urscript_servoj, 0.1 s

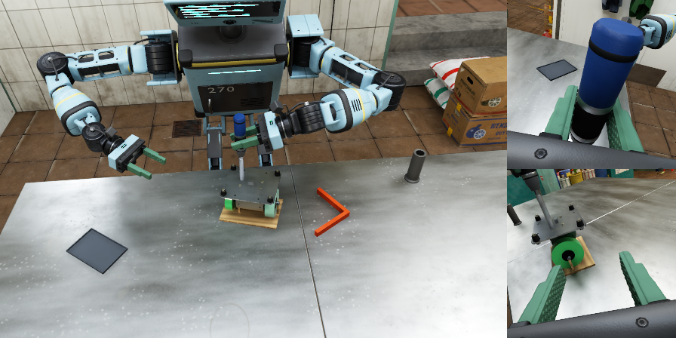R joints 148 85 -134 122 -1 22 -103, 485 -252 159, 49 84 -22, 87 -50 0, 60. L joints 118 42 -81 106 -44 32 -51, 515 -12 260, 3 -97 -25, -100 -3 0, 31. Torso joints 323. Base. Camera 1383 -7 948, -74 3 -67, 7 100 -3
servoj([2.5809, 1.4819, -2.3352, 2.1299, -0.0151, 0.3847, -1.8042]) # right
rq_move(115) # right
servoj([2.0545, 0.7263, -1.4127, 1.8499, -0.7687, 0.5574, -0.8853]) # left
rq_move(183) # left
set_torso([0.323])
set_base([0.000, 0.000, 0.0000])

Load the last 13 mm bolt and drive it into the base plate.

servoj([2.5817, 1.4806, -2.3357, 2.1287, -0.0166, 0.3850, -1.8017]) # right
servoj([2.0494, 0.7245, -1.4154, 1.8470, -0.7705, 0.5601, -0.8896]) # left
rq_move(254) # left
set_base([0.000, 0.000, 0.0001])
